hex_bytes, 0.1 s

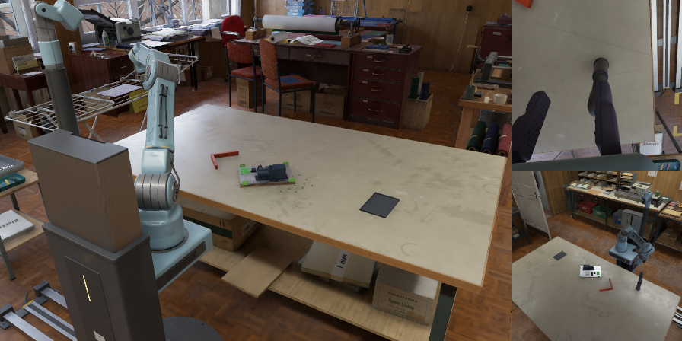R -426 485 1659, 22 97 -14, -53 0 -85, 48. Base. Camera 1543, -1 44 90, 100 2 0

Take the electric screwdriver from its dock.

8008008008008008005508028DA803
